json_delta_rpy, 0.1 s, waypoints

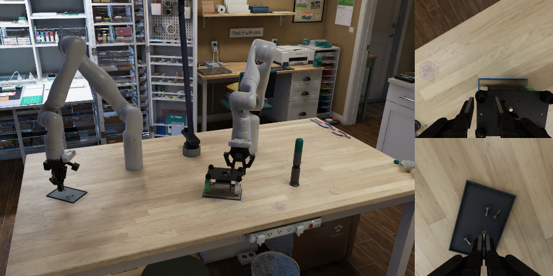R 221 -682 50, 0 0 -100, 91 -42 0, 3. L 513 43 147, 0 -1 -100, -47 -88 1, 34. Camera 1773 -579 891, -86 33 -39, 35 94 1

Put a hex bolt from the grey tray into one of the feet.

{"right": {"position": {"x": 9.6, "y": 25.2, "z": 6.8}, "rotation": {"roll": 0.1, "pitch": 0.2, "yaw": -0.1}, "grip": 0.02}, "left": {"position": {"x": 0.1, "y": -11.6, "z": 14.8}, "rotation": {"roll": -2.8, "pitch": 1.7, "yaw": 2.9}, "grip": 0.16}}
